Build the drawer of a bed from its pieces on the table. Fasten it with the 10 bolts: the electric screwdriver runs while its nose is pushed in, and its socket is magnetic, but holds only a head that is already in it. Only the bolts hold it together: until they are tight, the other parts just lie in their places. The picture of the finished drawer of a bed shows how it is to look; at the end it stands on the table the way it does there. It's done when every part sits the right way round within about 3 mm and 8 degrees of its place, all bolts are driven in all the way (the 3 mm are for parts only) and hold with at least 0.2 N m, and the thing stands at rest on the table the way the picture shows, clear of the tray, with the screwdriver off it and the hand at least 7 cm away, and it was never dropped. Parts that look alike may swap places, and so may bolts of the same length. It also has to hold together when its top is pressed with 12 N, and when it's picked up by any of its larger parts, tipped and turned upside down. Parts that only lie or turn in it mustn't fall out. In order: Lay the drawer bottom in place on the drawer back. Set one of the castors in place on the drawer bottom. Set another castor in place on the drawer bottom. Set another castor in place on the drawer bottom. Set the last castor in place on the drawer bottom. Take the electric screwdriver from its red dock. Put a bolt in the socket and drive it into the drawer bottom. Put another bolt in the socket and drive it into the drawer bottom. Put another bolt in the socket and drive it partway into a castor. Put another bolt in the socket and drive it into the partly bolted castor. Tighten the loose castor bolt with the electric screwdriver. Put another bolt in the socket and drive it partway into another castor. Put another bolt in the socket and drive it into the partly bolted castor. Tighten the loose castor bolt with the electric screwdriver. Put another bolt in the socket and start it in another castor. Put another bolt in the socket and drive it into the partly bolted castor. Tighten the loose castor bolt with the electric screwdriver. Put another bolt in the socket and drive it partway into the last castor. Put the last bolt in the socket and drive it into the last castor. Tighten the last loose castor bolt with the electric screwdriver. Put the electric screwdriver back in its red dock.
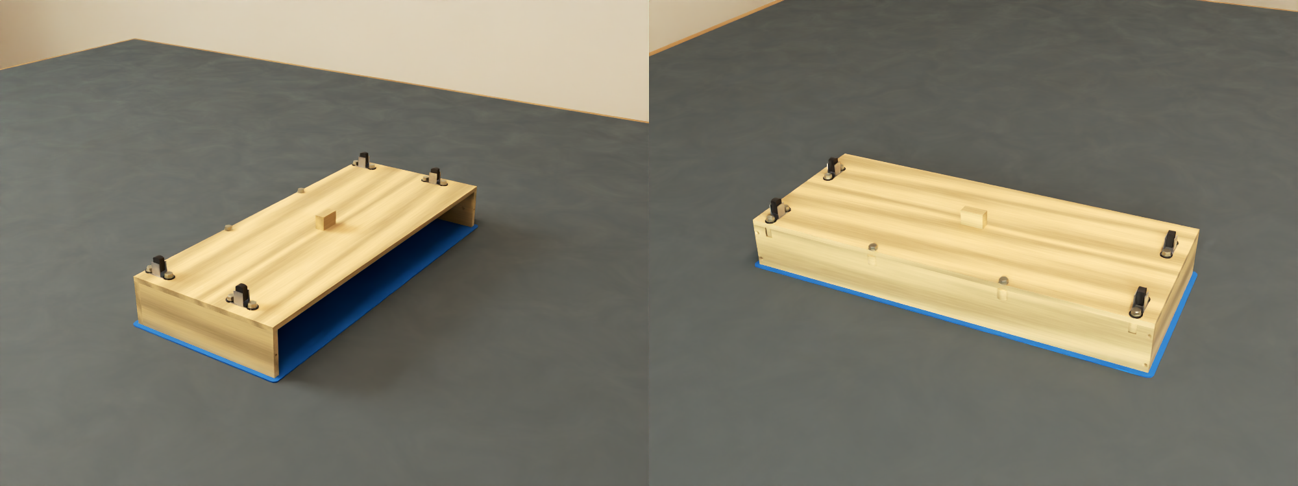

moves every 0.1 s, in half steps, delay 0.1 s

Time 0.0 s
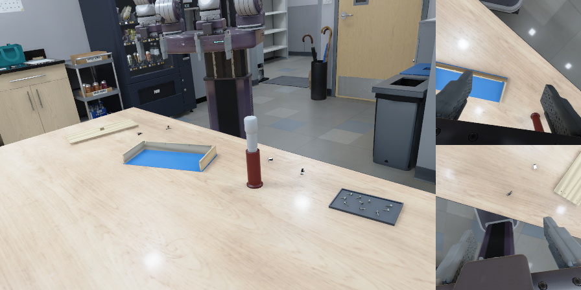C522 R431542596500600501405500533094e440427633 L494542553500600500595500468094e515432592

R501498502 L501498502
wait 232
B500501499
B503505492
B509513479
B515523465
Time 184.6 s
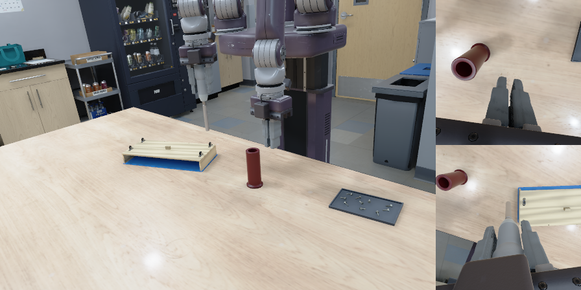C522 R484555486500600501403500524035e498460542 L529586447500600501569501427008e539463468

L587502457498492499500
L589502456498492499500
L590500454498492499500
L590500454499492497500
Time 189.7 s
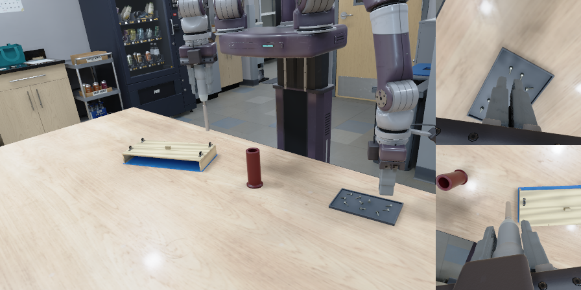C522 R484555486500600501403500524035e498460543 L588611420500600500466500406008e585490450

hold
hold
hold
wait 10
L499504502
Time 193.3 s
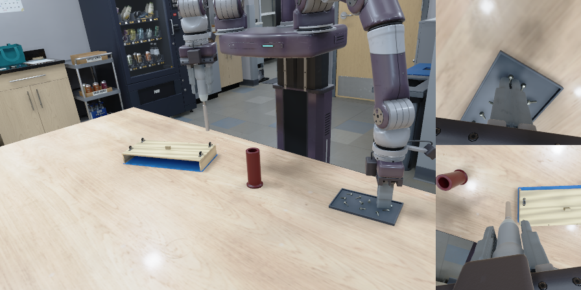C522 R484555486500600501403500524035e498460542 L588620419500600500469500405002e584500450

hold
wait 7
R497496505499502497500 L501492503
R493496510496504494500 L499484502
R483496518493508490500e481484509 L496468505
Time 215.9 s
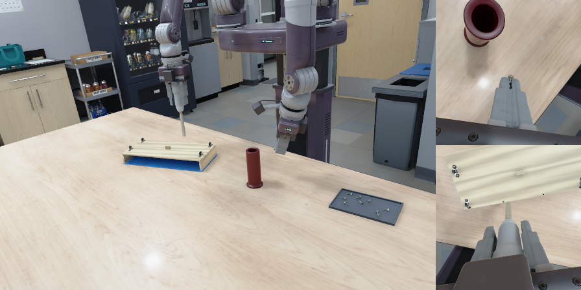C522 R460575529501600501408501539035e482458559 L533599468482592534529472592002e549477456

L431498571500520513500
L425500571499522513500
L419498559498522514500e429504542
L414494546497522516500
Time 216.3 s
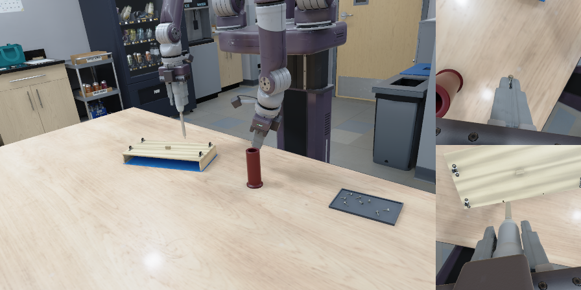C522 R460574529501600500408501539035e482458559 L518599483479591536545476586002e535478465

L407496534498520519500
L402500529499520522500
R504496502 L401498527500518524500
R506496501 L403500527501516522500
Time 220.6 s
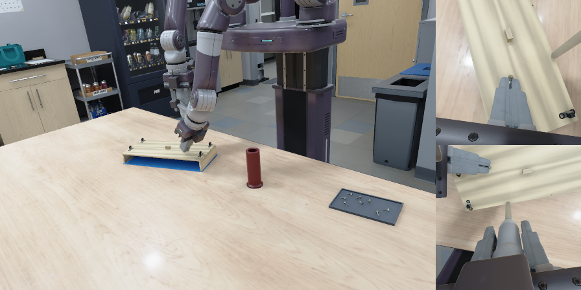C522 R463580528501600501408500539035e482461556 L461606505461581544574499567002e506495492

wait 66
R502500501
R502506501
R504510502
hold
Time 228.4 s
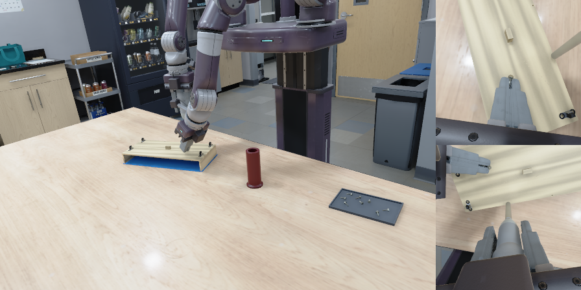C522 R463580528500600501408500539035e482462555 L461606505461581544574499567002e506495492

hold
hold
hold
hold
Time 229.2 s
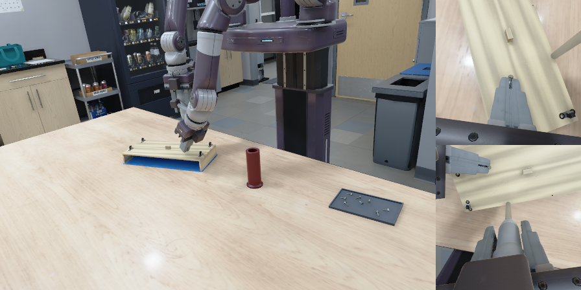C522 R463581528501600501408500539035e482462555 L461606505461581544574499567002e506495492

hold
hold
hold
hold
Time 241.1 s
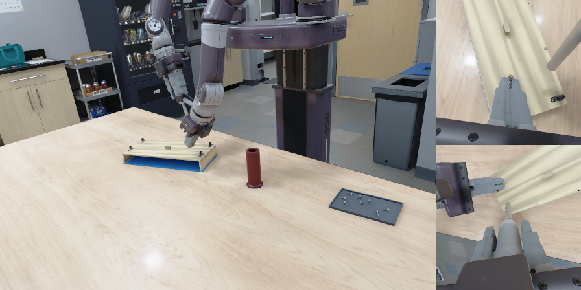C522 R462565521525593473428536559035e476453563 L467600501460580544574500567002e509489488

R501474478482514476500 L570466455505502504500
R504476478481512475500 L571470458505502503500
R506484478482510476500 L555476468505500503500
R508494477487508481500 L536484484504500502500
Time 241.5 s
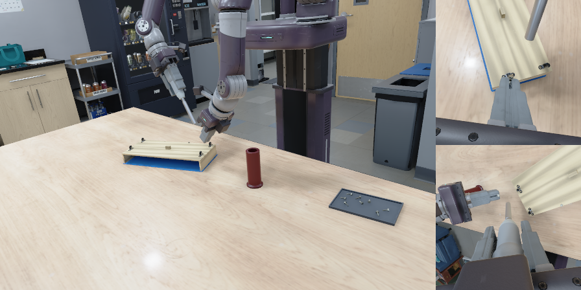C522 R462560516537582458442556559035e472455566 L482593492458578547574500567002e518482477

R512506479493504488500 L513490500502502501500
R515514483494502493500 L497496512
R512514488 L491498514
R507508494 L492496512
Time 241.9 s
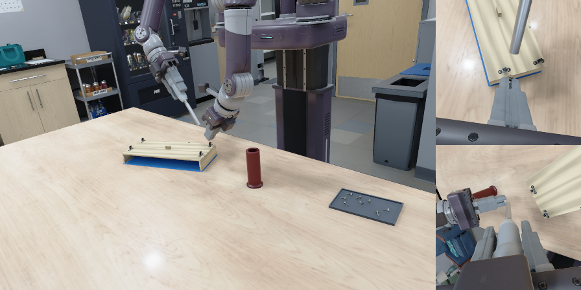C522 R465562511543577452449564557035e470459564 L483592492458577548575499567002e521480475

R505502498 L497496507
hold
hold
R501498503
hold
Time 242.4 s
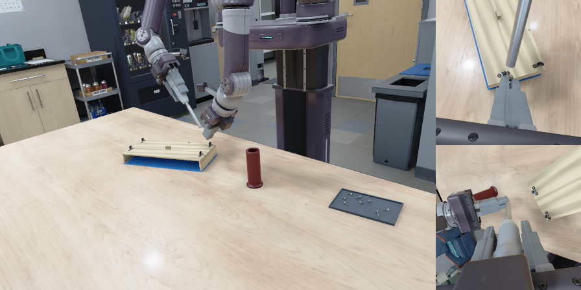C522 R465563510543577452449564557035e470461563 L482592493458577548575500567002e520480476

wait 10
R504498502
R504500502
R506502501
R509504500
R509504500
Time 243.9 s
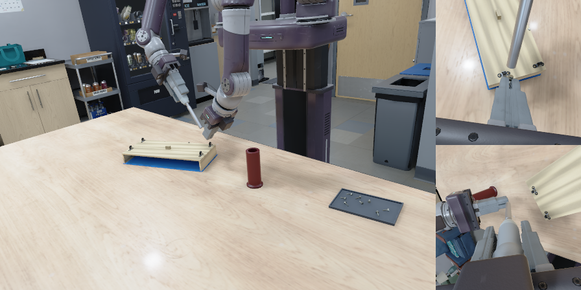C522 R466563510543577452449564557035e470461563 L482592493458577548575500567002e520480476

R507502499
R506502501
R504502500
R503502499
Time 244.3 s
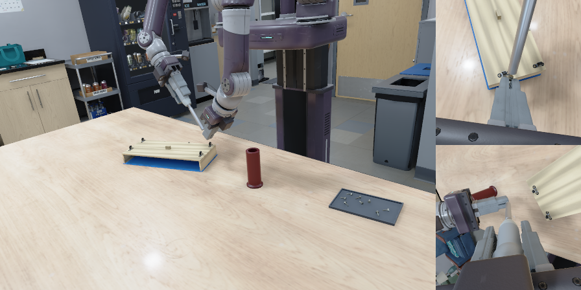C522 R467565510543577452449564557035e470462562 L482592493458577548575500567002e520480476

R503500499
R504500502
R504500502
R501496503 L502496501
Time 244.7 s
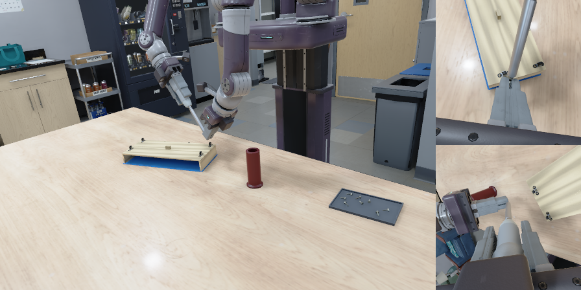C522 R467566509543577452449564557035e470463562 L482592493458577548575499567002e520480476

hold
hold
R502498501
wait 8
R502496501
R503494499
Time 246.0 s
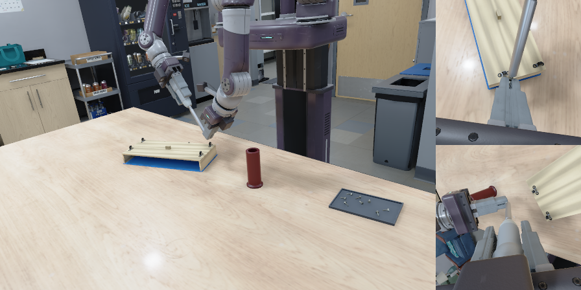C522 R467566509543577452449564557035e470463562 L483592493458577548575500567002e520480476

R504496497510518489500
R504498497524546472500
R504500500533560462500
R502498501534562461500 L501498503
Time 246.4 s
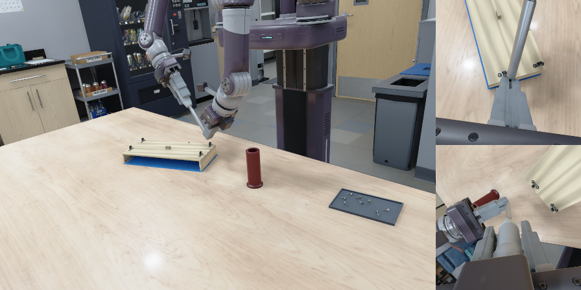C522 R468565509543577452473561574035e470462561 L483592493458577548575500567002e520480476

R501498503523542473500
hold
R504498502491484509500
R504498502474456527500
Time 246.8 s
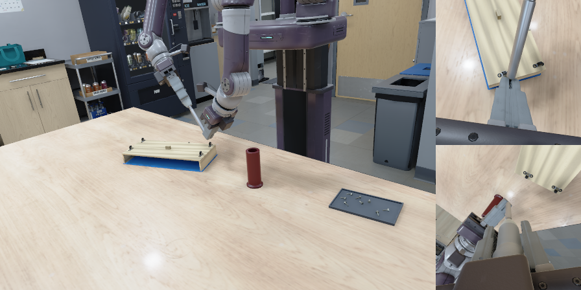C522 R468566509543577452500553585035e469461560 L483592493458577548575500567002e520480476

R502496501467440538500
R502498501466436539500
R502498501464438538500
R502498501464438538500
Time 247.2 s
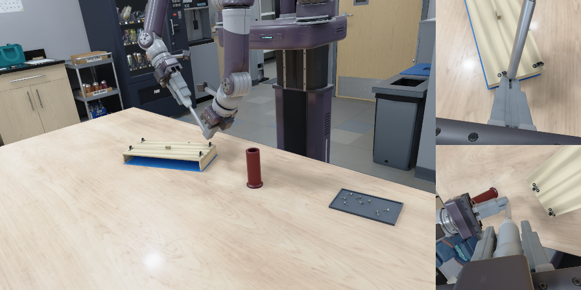C522 R468565509543577452450564558035e470462561 L483592493458577548575500567002e520480476

R503496499466438539500
R503498499466438539500
R502498501476456527500
R502498501489482510500
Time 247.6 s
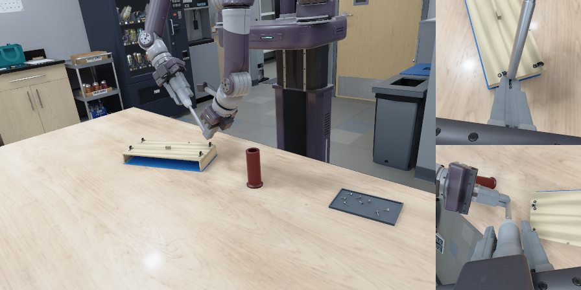C522 R468565508543577452416554511035e472464563 L483592493457577548575500567001e520480476

R501496503496498503500
R501496503
hold
hold
hold
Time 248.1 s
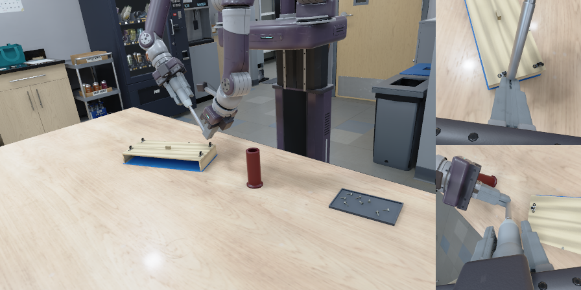C522 R468565508543576452415552507035e472464563 L482592493457577548575500567001e520480476

hold
hold
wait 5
L502498501500500500515
L502500501500500500508
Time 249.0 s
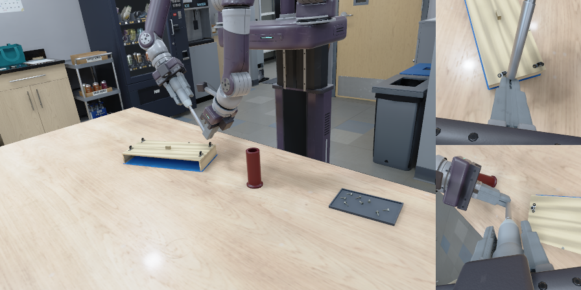C522 R468565508543576452415552507035e472464563 L482592493457577548575500567001e520480476

hold
L501498503
hold
R501494503 L505498498
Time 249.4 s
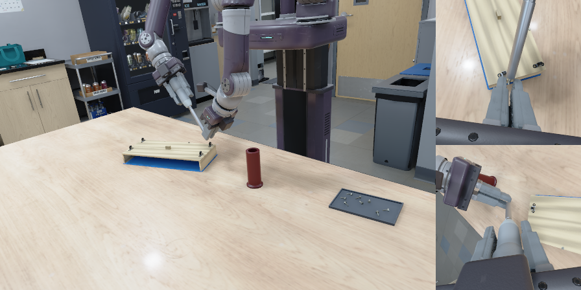C522 R468565508543576452415552507035e473464563 L482592493458577548575499567008e520480476

R497490505 L509498491
R494484508 L513496486
R490480511 L517494482
R490484511502500501500 L522496482498500499500
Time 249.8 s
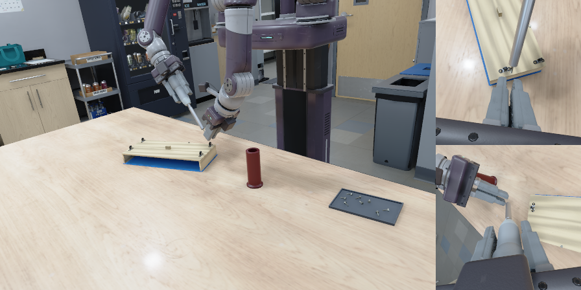C522 R467563510543576452415552507035e472463564 L484591490457577548575499567008e521480475

R492492512505502504500 L526498486
R489496515509504509500 L542502486495502496500
R485498522513504510500 L563506479493502492500
R480498528518506513500 L580508471492502489500
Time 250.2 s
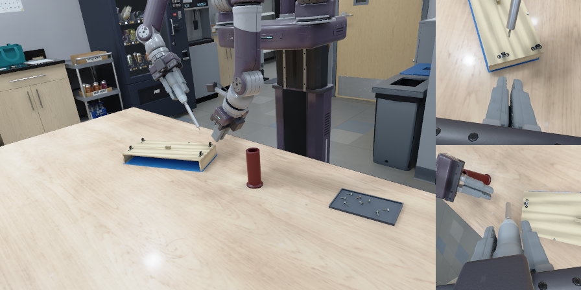C522 R464562512538581455413548511035e473460565 L492592486459579546575500566008e525479471

R473500534523508517500 L591510466492502489500
R471502539524508520500 L595512458492502489500
R468502540524508520500 L594510451490500489500
R469504538525508518500 L586508443489500490500
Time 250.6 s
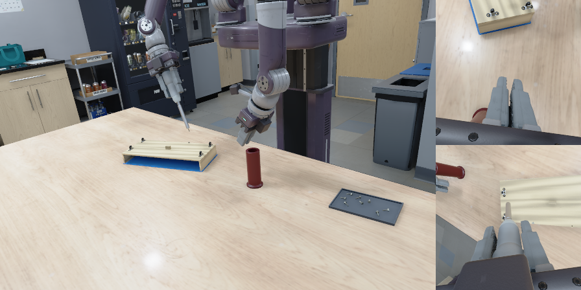C522 R458563520525591467409533523035e474455566 L511594477465584542575498566008e536477464

R468506536525508518500 L578506433488500492500
R466510535525506518500 L574506427485502489500
R466510535525506518500 L580506425483506485500
R466514535523508517500 L582508424480510482500
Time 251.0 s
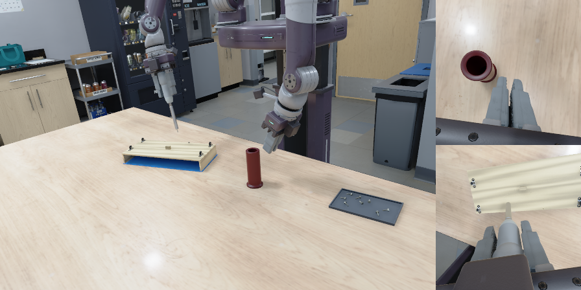C522 R450565528511598484407516533035e474452565 L529596462471590534576500565008e549476458

R468518531522506515500 L582512424477512478500
R475522526517504510500 L582512419475512477500
R482522520510502507500 L581510417475512477500
R490520517505502504500 L580508418474512479500
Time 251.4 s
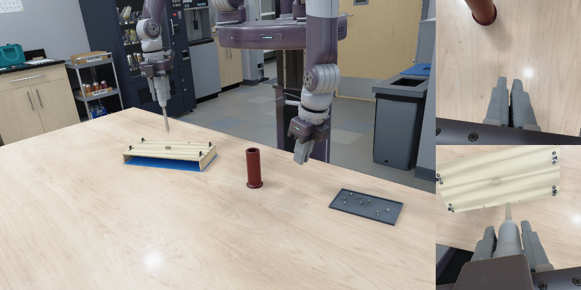C522 R444570534502600498407502538035e472454561 L547598445487597520581499559008e558476454

R494516513 L579510422475510482500
R498510510 L571518429479506488500
L558526437482504492500
L543532452487504494500
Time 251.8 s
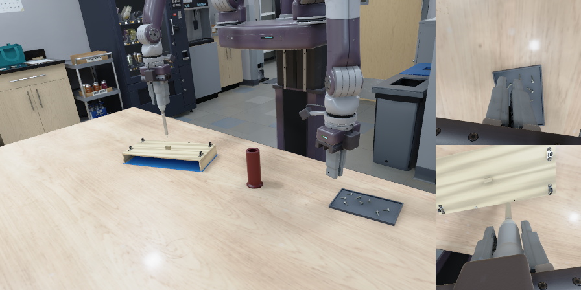C522 R443574536500600499408501538035e470457561 L563602428498600505584499554008e566479451

L530536470493502497500
L521532483
L511520490496500498500
L506510496
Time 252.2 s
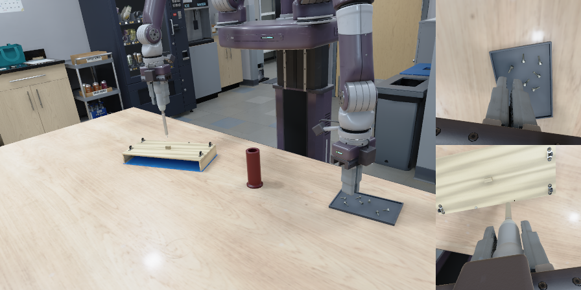C522 R443574536500600499408500538035e470457561 L569610422500600501585500553008e571488450

hold
hold
hold
hold
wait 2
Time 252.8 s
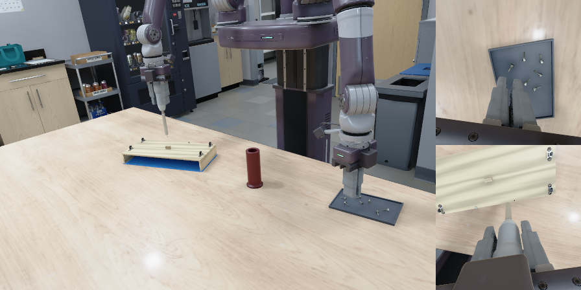C522 R443574536500600499408500538035e470457561 L569611421500600500585500553008e571489450

hold
hold
hold
hold
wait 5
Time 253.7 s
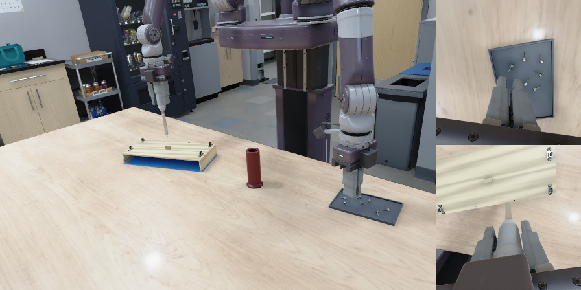C522 R443574536500600499408500538035e470457561 L569611421500600500585500553008e571489450

L500504500
L501510498
L502520501
L503528504
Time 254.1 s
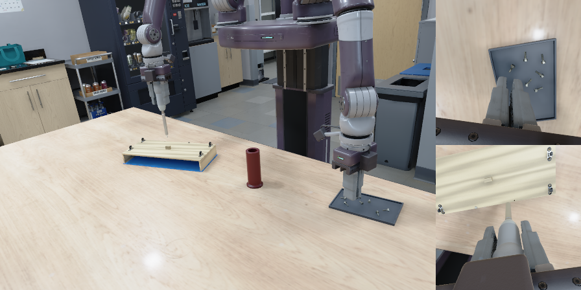C522 R443574536500600499408500538035e470457561 L569613421500600500585500553008e571491450

L503526504
L500518504
L497514505
L497512505
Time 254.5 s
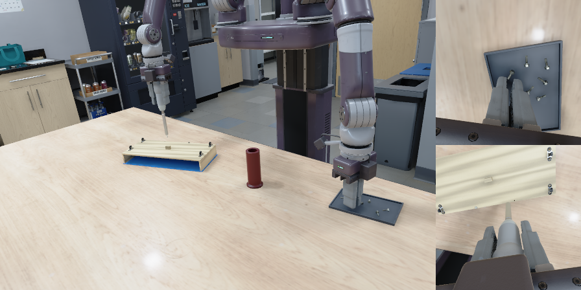C522 R443574536500600499408500538035e470457561 L569618421500600501585500553008e571497450

L500508504
L500504504
L500502504
hold
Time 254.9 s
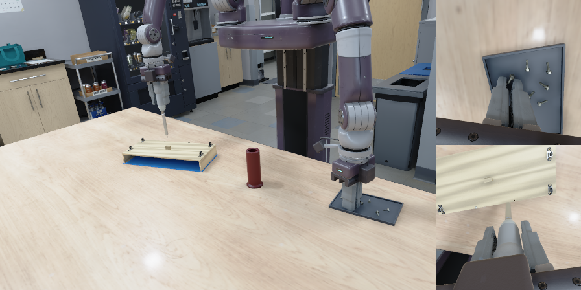C522 R443573536500600499408500538035e470457561 L569620421500600500585500553008e571499450

hold
hold
hold
hold
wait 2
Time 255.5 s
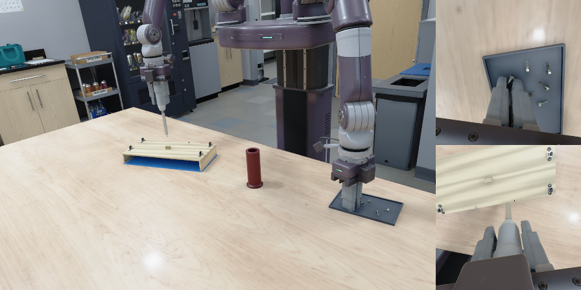C522 R443574536500600499408500538035e470457561 L569620421500600500585500553008e571499450

hold
L500500504
hold
L498498504
L498498504500500500492
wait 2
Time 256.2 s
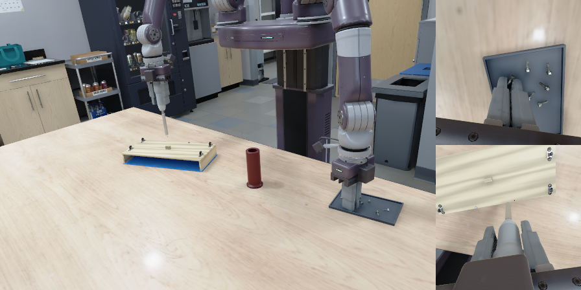C522 R443574536500600499408500538035e470457561 L569620422500600500585500553001e571499450

hold
hold
hold
hold
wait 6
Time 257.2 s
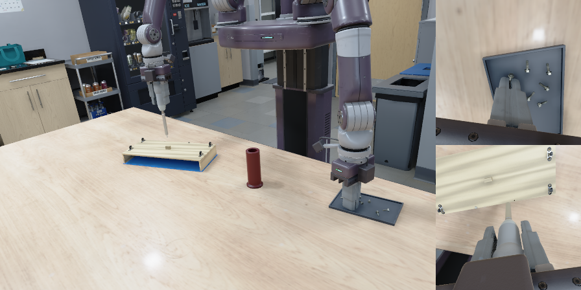C522 R443574536500600499408500538035e470457561 L569620422500600500585500553002e571499450

hold
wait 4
L501492503
L501484503
L501468503
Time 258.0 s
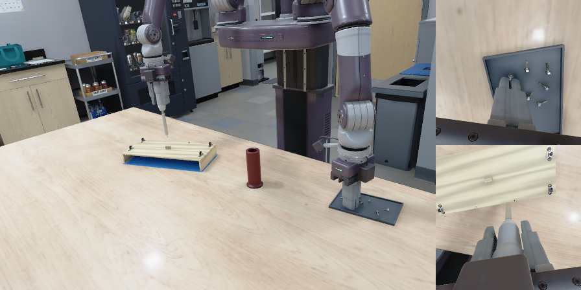C522 R443574536500600499408500538035e470457561 L569619422500600500585500553002e571498450

L497454505
L490444511
L483440517
L472442527504500500500
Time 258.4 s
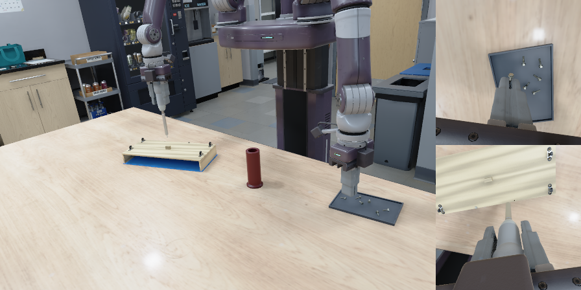C522 R443574536500600499408500538035e470457561 L568609423500600500585500553002e570489450

L462450539508498502500
L451466557514496504500
L440482571519494507500
L435492578520492509500
